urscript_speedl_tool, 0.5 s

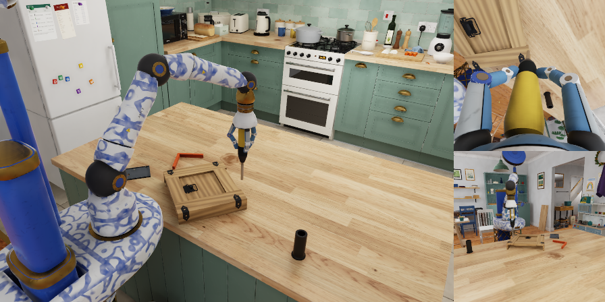R 64 611 1116, -1 100 -2, 94 0 -34, 29, tips 0 -28 146, 18 10 145, -16 10 146. Base. Camera 868, 0 49 87, 100 0 0

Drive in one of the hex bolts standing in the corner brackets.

speedl(in_tool([0.142, -0.166, 0.032, -0.01, 0.01, -0.37]), a=5)
rq_move(229)
set_thumb([0.000, 0.000, 0.000])
set_index([0.000, 0.000, 0.000])
set_middle([0.000, 0.000, 0.000])
set_base([0.000, 0.000, 0.000])
